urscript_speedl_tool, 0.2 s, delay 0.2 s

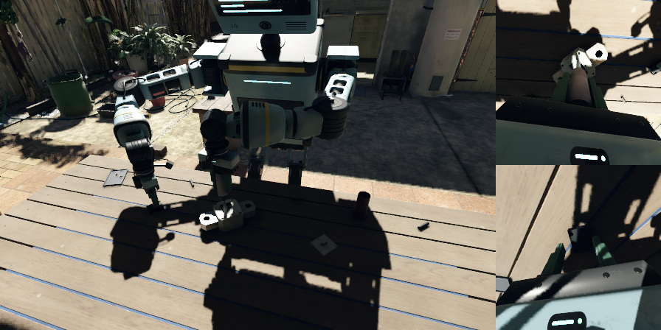R -374 648 763, 0 100 0, 54 0 -84, 52. L -100 517 660, 0 100 0, -90 0 44, 33. Base. Camera 690, -2 55 83, 100 4 0

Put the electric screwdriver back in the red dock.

speedl(in_tool([0.000, 0.000, 0.000, 0.00, 0.00, 0.00]), a=5) # right
rq_move(134) # right
speedl(in_tool([-0.001, -0.005, -0.106, 0.00, 0.00, 0.00]), a=5) # left
rq_move(202) # left
set_base([0.000, 0.000, 0.00])
